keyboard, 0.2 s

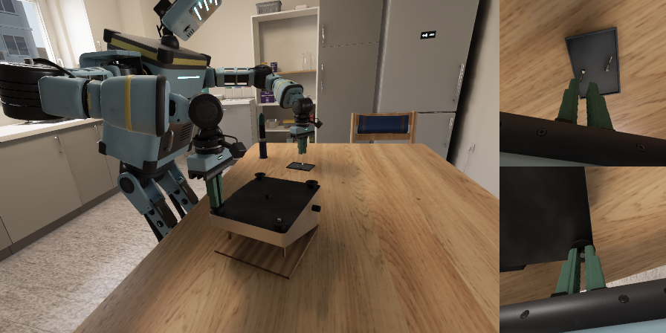R -96 267 528, 0 100 0, -43 0 -90, 8. L 225 347 1135, 0 100 0, -85 0 -53, 12. Base. Camera 419, -2 34 94, 100 7 0

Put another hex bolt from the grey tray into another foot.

R> f2 x8
